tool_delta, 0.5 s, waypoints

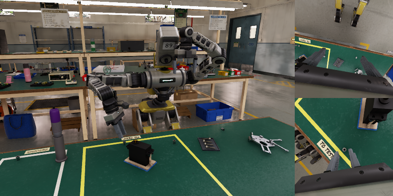R -123 419 831, 33 94 -8, -24 0 -97, 30. L 210 157 1088, 0 100 0, 96 0 28, 110. Base. Camera 1234, 0 28 96, 100 1 0

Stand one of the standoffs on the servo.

R496501514
